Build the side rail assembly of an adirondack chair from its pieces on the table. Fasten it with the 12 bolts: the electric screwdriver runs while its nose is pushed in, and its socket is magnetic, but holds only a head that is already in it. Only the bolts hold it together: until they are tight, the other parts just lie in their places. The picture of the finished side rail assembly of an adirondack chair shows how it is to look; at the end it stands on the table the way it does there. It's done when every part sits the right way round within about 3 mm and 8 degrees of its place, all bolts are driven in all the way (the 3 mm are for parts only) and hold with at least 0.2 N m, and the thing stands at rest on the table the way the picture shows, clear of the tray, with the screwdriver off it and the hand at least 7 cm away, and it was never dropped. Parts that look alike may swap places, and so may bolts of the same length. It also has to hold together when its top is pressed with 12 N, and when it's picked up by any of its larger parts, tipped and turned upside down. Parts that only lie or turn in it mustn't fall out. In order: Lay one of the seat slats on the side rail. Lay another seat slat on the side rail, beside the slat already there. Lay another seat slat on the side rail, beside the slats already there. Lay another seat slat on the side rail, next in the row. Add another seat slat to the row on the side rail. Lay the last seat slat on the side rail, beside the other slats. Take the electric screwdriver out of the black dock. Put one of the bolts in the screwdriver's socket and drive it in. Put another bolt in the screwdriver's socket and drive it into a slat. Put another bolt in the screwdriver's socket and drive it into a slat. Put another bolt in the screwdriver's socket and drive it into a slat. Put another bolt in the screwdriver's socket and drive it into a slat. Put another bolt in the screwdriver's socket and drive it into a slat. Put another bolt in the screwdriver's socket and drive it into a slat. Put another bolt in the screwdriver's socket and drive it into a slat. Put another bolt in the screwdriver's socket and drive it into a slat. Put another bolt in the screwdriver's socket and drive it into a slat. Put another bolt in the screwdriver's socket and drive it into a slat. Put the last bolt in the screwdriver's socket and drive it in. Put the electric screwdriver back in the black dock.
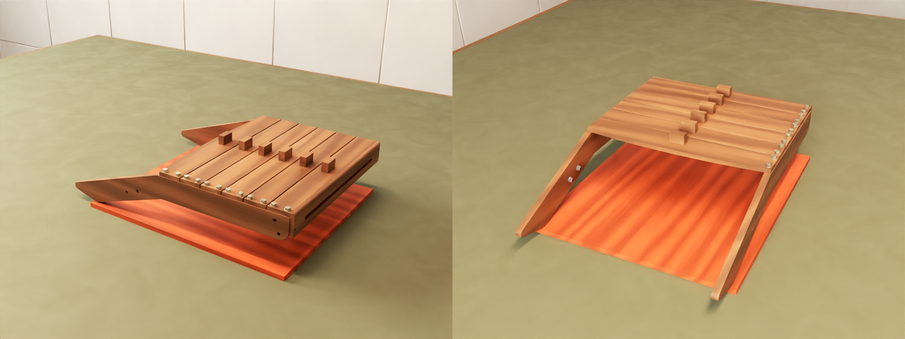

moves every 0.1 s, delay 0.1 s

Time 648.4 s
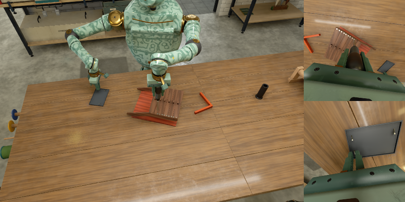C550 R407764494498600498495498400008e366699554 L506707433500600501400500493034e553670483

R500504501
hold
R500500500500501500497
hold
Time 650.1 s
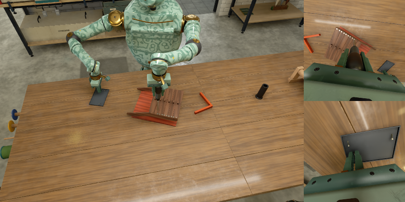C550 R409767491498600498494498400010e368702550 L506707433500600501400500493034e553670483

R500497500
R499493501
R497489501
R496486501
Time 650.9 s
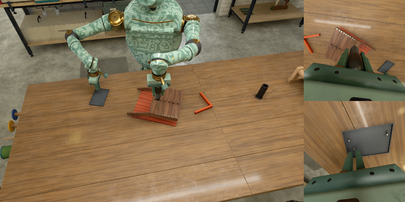C550 R408760491498600498494498400010e366698552 L506707433500600501400500493034e553670483

hold
hold
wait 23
R500502501500499500500
R500509501500496500500
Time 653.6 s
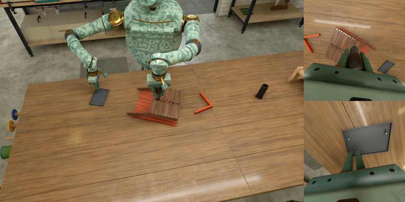C550 R407759491498600498494498400010e366698552 L506707433500600501400500493034e553670483

R500515500500494500500
R500514500499495500500
R499511500
R499508500500499500500
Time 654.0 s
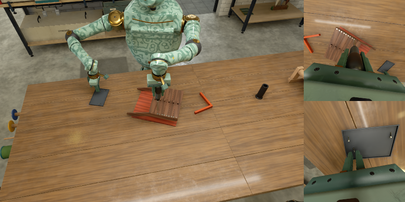C550 R407765491498600498501498400010e367700552 L506707433500600501400500493034e553670483

R500506500
hold
hold
hold
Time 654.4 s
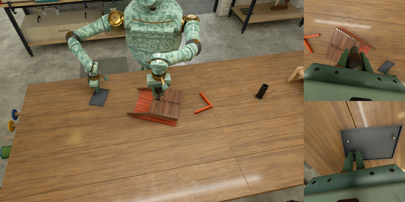C550 R407767491498600498502498400010e367701551 L506707433500600501400500493034e553670483

hold
hold
R500500500
R501501501
R501501501
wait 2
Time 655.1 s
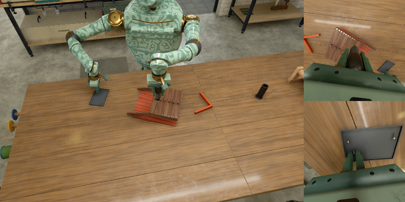C550 R407768491498600498502498400010e367701551 L506707433500600501400500493034e553670483

hold
R500499500500500500497
R500499500500500500508
R500500501500500500497
R500500501500500500497
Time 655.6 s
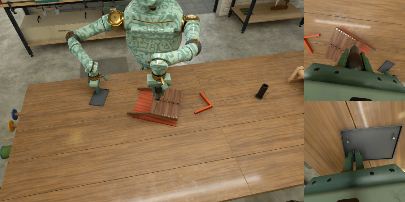C550 R407768490498600498502498400008e367701551 L506707433500600501400500493034e553670483

hold
hold
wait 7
R500498501
R501491500
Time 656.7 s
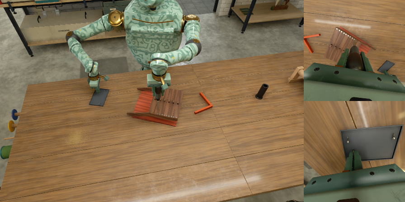C550 R407768491498600498502498400002e367701551 L506707433500600501400500493034e553670483

R502482500500500498500 L499498502
R506478500500499492500 L495499507
R510477500501499485500 L489499514
R514476500501499478500 L482499522
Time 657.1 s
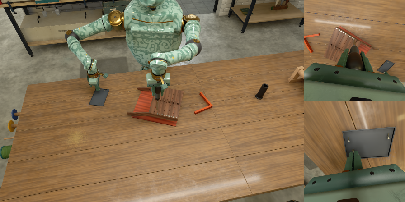C550 R408761490504600498503498400002e366699552 L505707434500600501400500493034e553670483

R518475500501498473500 L476499529
R522478500502498471500 L472499534
R525482499502498471500 L469499537
R528487497501499471500 L468499537
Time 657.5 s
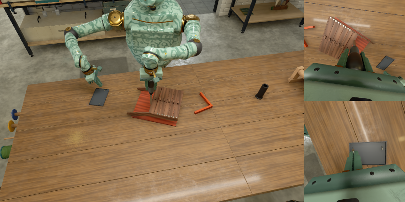C550 R416751490540592501505499400002e365697556 L495707446500600500400500493034e553670483

R530491496501500470500 L467498537
R531493496502499470500 L468497537
R532494496501499471500 L468497537
R530496497501500471500 L468498537
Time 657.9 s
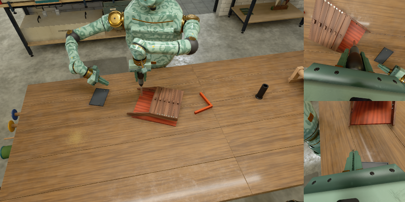C550 R428747489572569503506499400002e367703555 L482707460500600501400500493034e547667484

R527498498501500472500 L468498537
R526503498501500473500 L468498537
R526507499501500476500 L468497536
R528507500501500483500 L470497534
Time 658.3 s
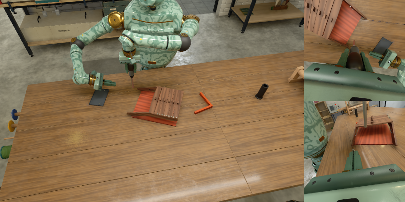C550 R442746487596528505506498400002e372715553 L466707478501600501400501493034e537664488

R528505501501500491500 L473499532500499501500
R525503502 L481506523
R520502503500500499500 L490510512
R511502502 L497507505
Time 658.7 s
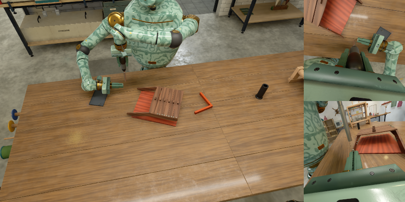C550 R454748487599511506506498400002e379724551 L455708491500600501400500492034e527663492

hold
R500499501
hold
hold
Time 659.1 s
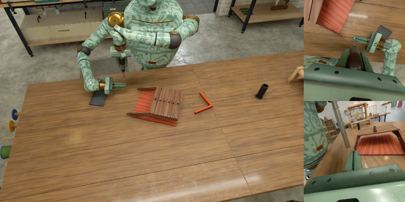C550 R456748487599510506506498400002e379725551 L454710492500600501400500492034e526664492

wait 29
L500499500
L501502496
L502504493
L502504495
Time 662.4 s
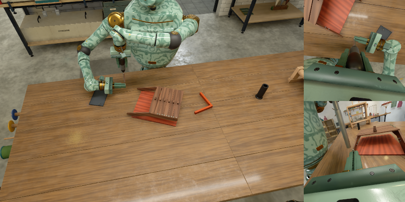C550 R456748487599510506506498400002e379725551 L454710492500600501400500492034e526665492

L501504498
L500504500
L500504500
L500505500
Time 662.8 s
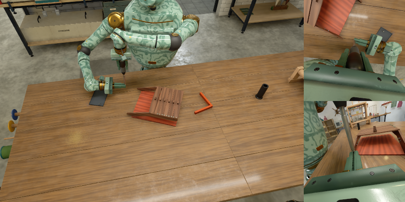C550 R456748487599510506506498400002e379725551 L454713490500600501400500492034e527667491

L501506500
L501506500
L500506501
hold
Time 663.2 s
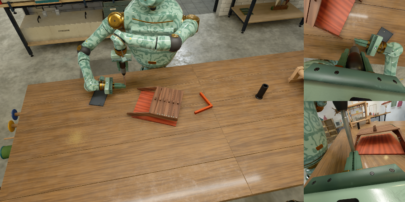C550 R456749487599511506506498400002e379725551 L454715490500600502400500492034e527668491

L500501501
L501497500
L500495500
hold
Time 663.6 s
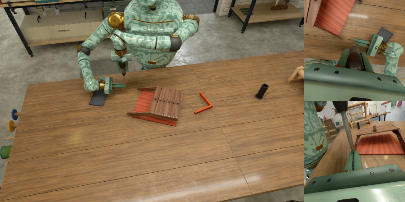C550 R456749487599511506506498400003e379725551 L454714490500600501400500491034e527668491

L500499501
hold
hold
hold
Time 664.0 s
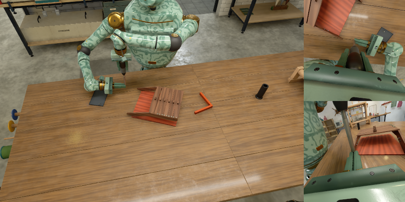C550 R456748487599510506506498400002e379725551 L454714490500600501400500492034e527668491

hold
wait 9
R501499501500500500512
hold
hold
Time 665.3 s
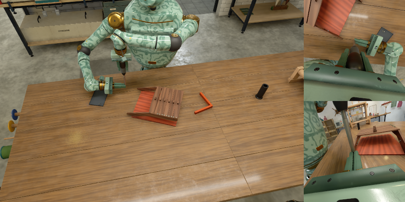C550 R456748487599510506506498400011e379725551 L454714490500600501400500492034e527668491

hold
L501497500500501500500
L507491499
R499499500 L513484495500503500500
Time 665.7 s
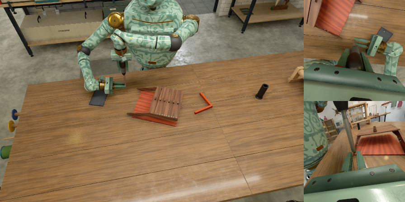C550 R456748487599510506506498400014e379725551 L455713489500600501400500493034e527668491

R497497497500501502500 L520485484500509500500
R496493493501502504500 L525491473500515500500
R510487487502504508500 L529493467500518500500
R527481482503507512500 L530492465500519500500
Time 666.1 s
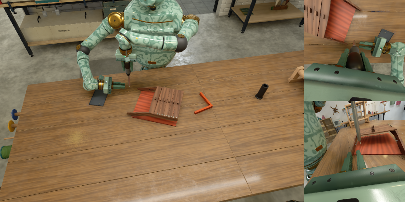C550 R456747485599515504504500400014e378724550 L464708481500600501400500509034e534667488

R534478479503509513500 L530493464500520500500
R535479477503509513500 L530495464500520500500
R536482476503510513500 L531498465499519499500
R537486476503511513497 L532499465499519499500
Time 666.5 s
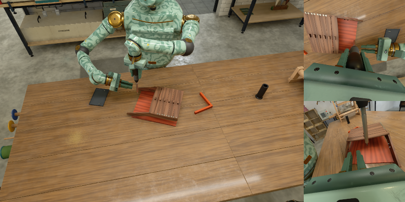C550 R470738475594534493491504400014e380721542 L478706464500600502408499539034e543670485

R539491476502512513508 L533499466500519500500
R540497475502513512497 L533499466500519500500
R541502474501513511500 L532499466499519500500e511503498
R541505473501513511497 L531498467499519500500
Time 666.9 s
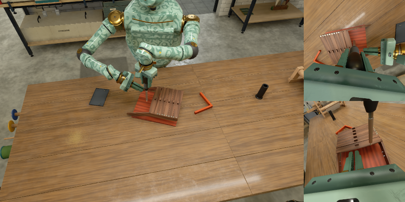C550 R487736464584551479473505404006e387716527 L493707449501600501423499564034e549675483

R540505472500514510500 L529499469499518500500
R539505473500514510500 L524502473500515500500
R534508477500512508500 L514509484500509500500e500506500
R527511482499511507500 L505514494499504500500
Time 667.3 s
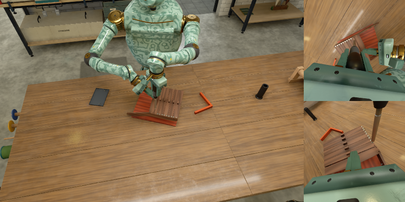C550 R505738451570562465455500411000e403713512 L506708435501600502441499581034e551676483

R516516490 L501509499
R507518496499503502500
R502512500
hold
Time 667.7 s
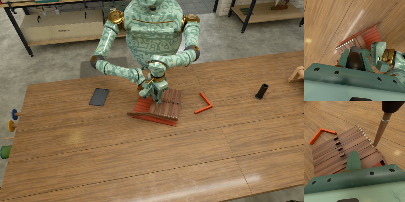C550 R511745447563565459447497415000e413715507 L506711434501600501443500582034e552679483

hold
hold
hold
hold
L500499501
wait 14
R500501500 L498500500
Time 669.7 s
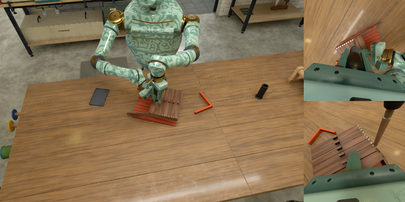C550 R511745447563565458447497415000e413716508 L506711434501600501443500582034e552679483

R500502500 L495501499
R500503500 L494502499
L496503500
R500501501 L499502500
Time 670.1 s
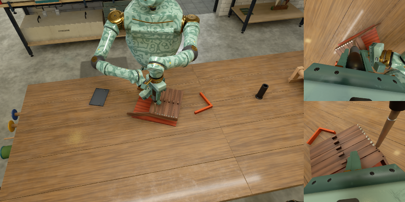C550 R511747447563565458447497415000e413716508 L504713434501600501443500582034e549680483

R500501501 L500501500
hold
R500500500 L500499500
L501499500
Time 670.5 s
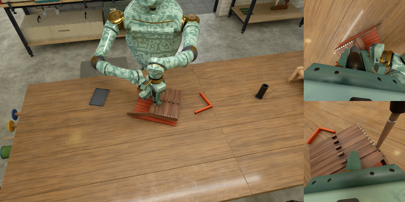C550 R511747447563565458447497415000e413716508 L504714433501600501443500582034e549680483

L501499501
L501499502
L500499502
L499499502
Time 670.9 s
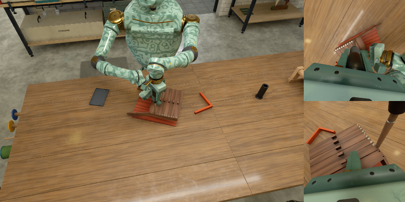C550 R511747447563565458447497415000e413716508 L504714434500600501443500582034e550681483

L498499501
hold
L499498499
L500498499
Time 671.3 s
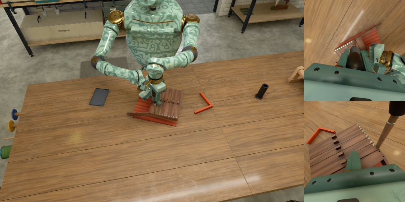C550 R511747447563565458447497415000e413716508 L504714434501600501443500582034e549681483

L501498500
hold
L501500501
L500500502
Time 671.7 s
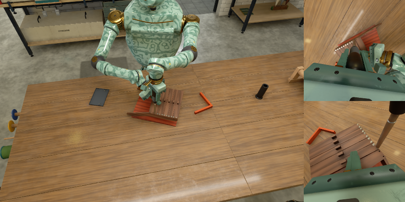C550 R511747447563565458447497415000e413716508 L504714433501600501443500582034e549680483

hold
hold
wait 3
L500500500
L500501500
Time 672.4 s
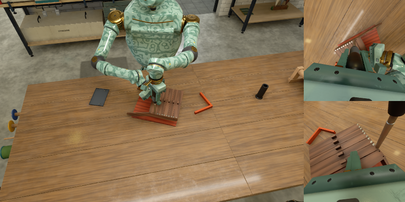C550 R511747447563565458447497415000e413716508 L504715434501600501443500582034e549681483

L500502501
L500501501
hold
hold
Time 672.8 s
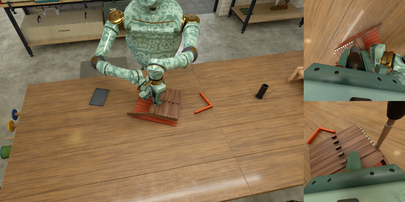C550 R511747447563565458447497415000e413716508 L504715434501600501443500582034e549682483

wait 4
L500501500
L500504500
L499508501
L500509501
L500509500
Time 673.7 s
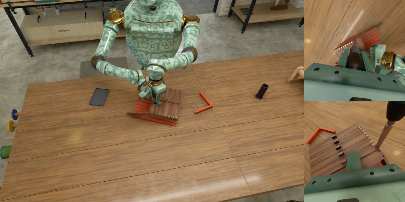C550 R511747447563565458447497415000e413716508 L504716434501600500443500582034e549682483

L500508500
L500507500
L500506500
L500505500
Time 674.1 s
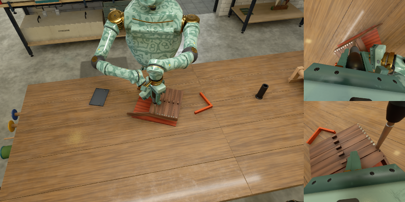C550 R511747447563565458447497415000e413716508 L504717434501600500443500582034e550683483

hold
hold
L501506501
hold
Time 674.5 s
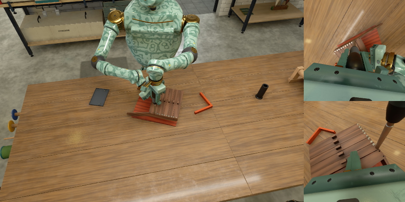C550 R511747447563565458447497415000e413716508 L504717433500600500443500582034e550683483

hold
hold
hold
L500506500
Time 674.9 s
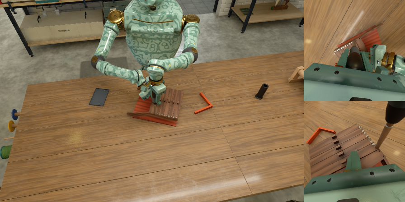C550 R511747447563565458447497415000e413716508 L504717434500600500443500582034e550683483

hold
hold
hold
hold
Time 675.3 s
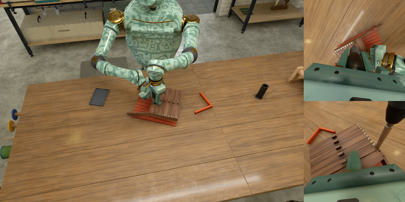C550 R511747447563565458447497415000e413716508 L504717433500600500443500582034e550683483

hold
L501506501
hold
hold
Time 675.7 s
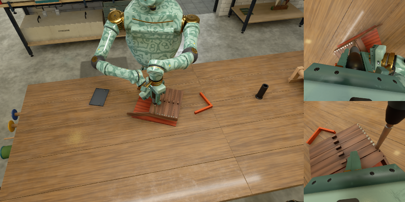C550 R511747447563565458447497415000e413716508 L504717433500600500443500582034e550683483

hold
hold
hold
L501506501
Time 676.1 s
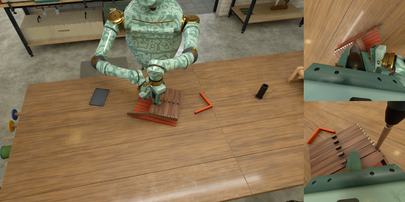C550 R511747447563565458447497415000e413716508 L504717433500600500443500582034e550684483

hold
hold
hold
hold
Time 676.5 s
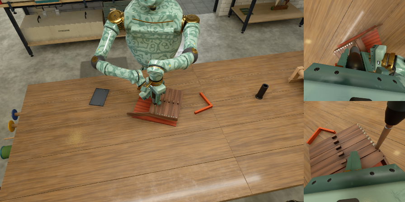C550 R511747447563565458447497415000e413716508 L504718433500600500443500582034e550684483

hold
hold
hold
hold
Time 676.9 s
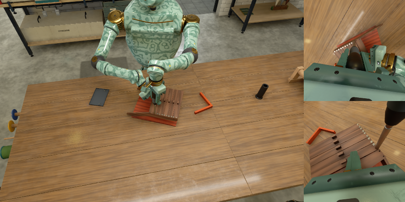C550 R511747447563565458447497415000e413716508 L504718433500600500442500582034e550684483

hold
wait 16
L501503501
L500499501
L500496501
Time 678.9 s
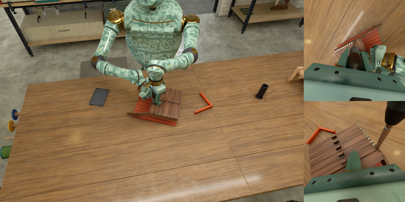C550 R511747447563565458447497415000e413716508 L504717433500600500443500582034e550684483

L500495501
L501493501
L501489502
R498497502 L500486502
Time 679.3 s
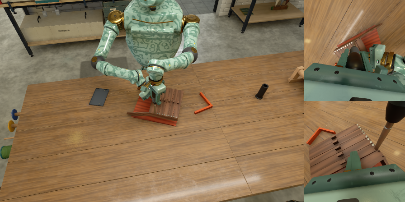C550 R511747447564565458447497415000e413716508 L504716433500600501443499582034e550682483

R496486503 L500485501
R489480506503503499500 L500484500
R479479511509508498500 L500483500
R469484515516514498500 L499486501
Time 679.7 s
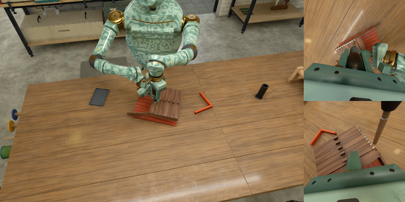C550 R508742448563566458446499416000e410714508 L504710433501600501443500582034e548678483

R461494519524520497500 L500493501
R458500522528525497500
R456502524528528497500
R455501524526529498500
